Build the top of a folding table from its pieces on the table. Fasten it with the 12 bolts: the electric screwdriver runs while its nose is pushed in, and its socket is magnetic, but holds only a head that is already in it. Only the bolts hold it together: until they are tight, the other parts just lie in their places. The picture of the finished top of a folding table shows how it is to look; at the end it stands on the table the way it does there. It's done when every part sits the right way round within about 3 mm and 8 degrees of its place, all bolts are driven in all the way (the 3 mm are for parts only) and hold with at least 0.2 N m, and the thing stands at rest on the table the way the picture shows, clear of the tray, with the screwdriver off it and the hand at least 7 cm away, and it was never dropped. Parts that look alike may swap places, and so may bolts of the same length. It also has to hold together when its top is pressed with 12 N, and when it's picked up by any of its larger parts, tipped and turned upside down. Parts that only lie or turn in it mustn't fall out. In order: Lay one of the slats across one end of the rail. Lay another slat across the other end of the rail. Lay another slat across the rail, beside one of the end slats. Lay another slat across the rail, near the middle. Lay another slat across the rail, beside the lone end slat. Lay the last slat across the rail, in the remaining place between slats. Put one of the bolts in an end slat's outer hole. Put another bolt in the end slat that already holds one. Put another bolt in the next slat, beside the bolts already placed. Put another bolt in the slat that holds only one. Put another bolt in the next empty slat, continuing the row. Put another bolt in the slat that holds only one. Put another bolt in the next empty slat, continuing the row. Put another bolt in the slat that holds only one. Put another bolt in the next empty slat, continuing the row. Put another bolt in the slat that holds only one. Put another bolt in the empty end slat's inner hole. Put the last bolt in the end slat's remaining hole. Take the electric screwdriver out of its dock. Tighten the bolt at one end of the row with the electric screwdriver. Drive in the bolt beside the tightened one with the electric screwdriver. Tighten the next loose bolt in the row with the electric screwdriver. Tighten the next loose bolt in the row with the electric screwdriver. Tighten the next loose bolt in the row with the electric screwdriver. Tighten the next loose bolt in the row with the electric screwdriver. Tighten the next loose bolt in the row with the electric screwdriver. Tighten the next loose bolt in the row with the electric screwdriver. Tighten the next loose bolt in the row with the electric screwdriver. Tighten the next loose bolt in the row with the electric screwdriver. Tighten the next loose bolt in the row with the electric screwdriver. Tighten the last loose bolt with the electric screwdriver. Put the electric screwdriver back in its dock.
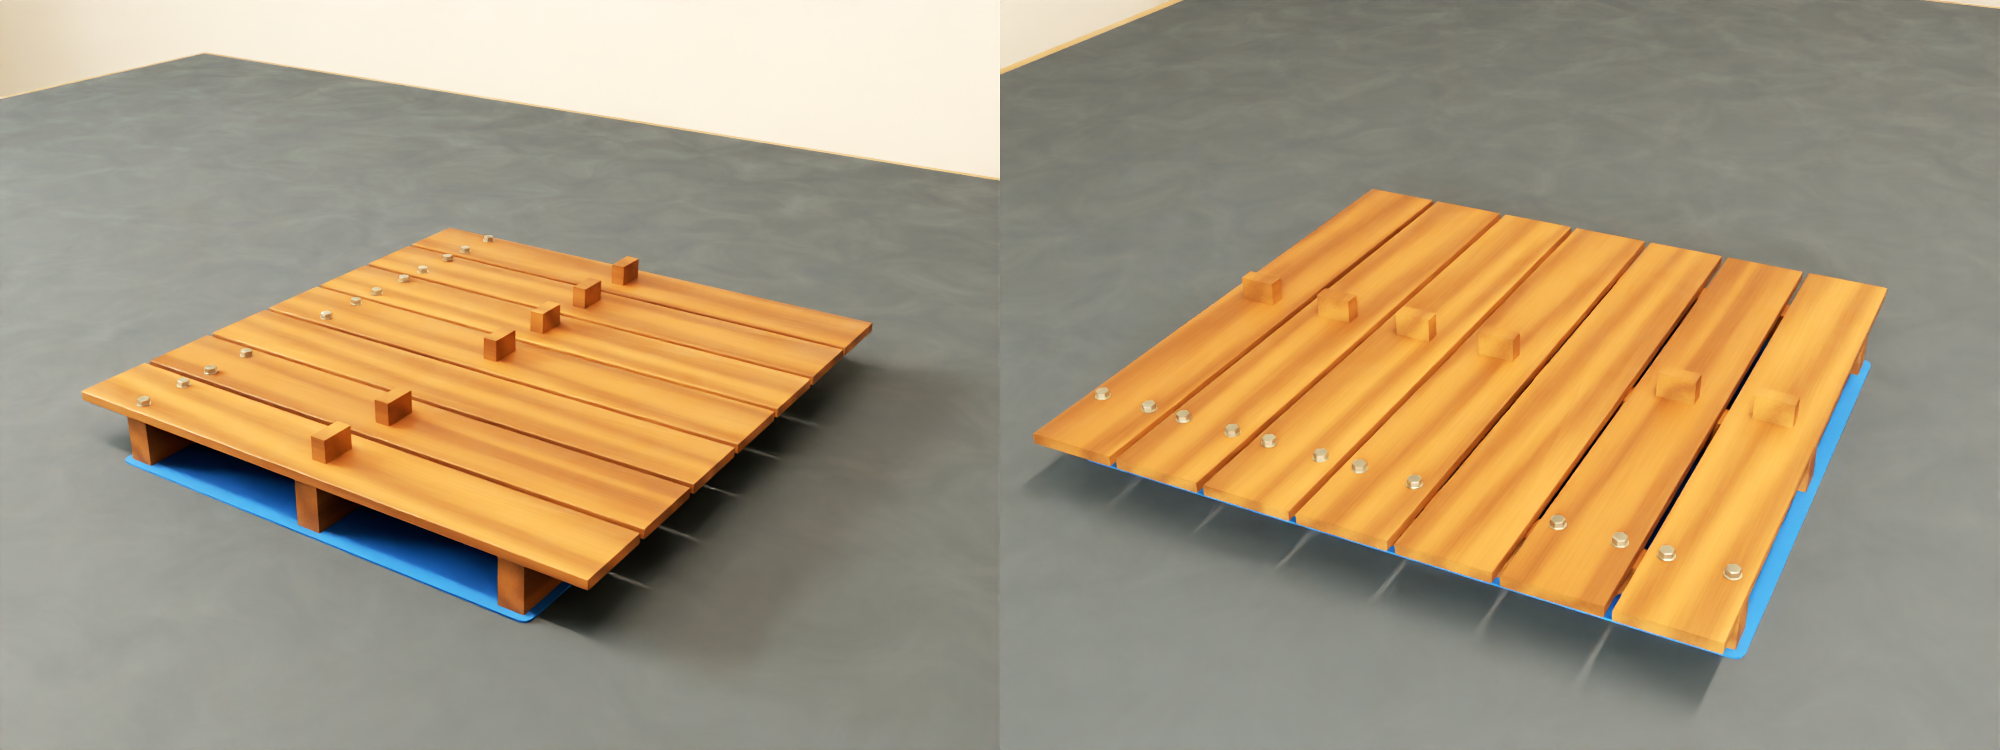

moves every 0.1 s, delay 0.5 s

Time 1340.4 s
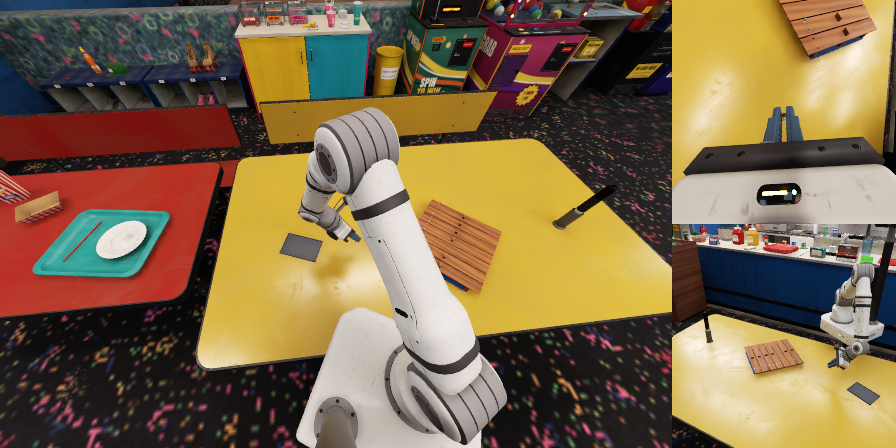C554 R523672359569572502538467414006e507550320 E522555

R543501498512505486500
R545504497512505486500
R545506497512505487500
R541508498512503488500
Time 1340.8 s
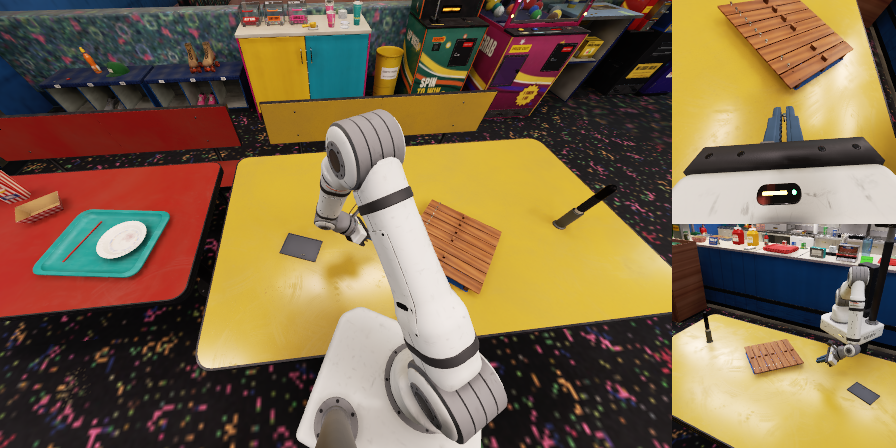C554 R541672358582557504522475406006e511554326 E522555

R533510498510502490500
R521512498507501493500
R512512498504501496500
R505510499
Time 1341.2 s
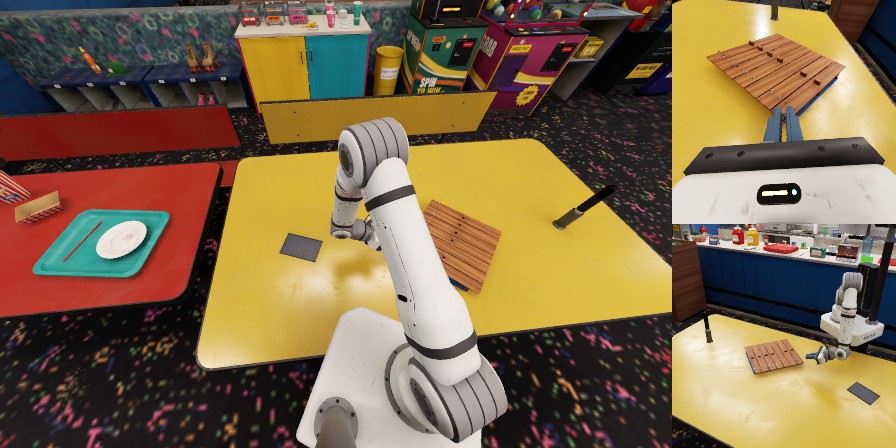C554 R560674358592539505511489401006e517563334 E522555

R502507499
R500504500
R499502500
hold
